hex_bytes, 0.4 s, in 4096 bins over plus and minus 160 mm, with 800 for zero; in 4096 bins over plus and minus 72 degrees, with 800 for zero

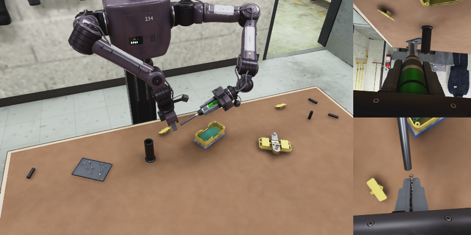R -17 871 949, 24 97 8, 30 0 -95, 2. L 118 806 993, -85 46 -26, 30 0 -96, 30. Base. Camera 1736, -1 65 76, 100 1 0

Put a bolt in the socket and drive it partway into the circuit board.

800800800800800800FFF81881F87D800800800FFF800800800
